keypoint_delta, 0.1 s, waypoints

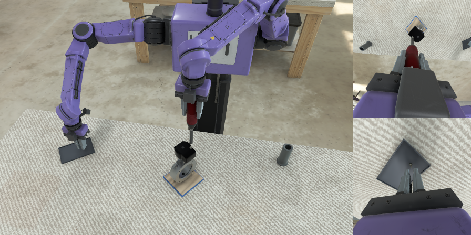R -446 968 781, -1 100 -4, 97 0 -22, 10. L 33 621 629, -1 100 1, -96 -1 29, 35. Camera 1008, -2 72 70, 100 3 0

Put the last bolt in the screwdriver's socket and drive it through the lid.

R500500499499499501499499501 L500499500533501489466500509
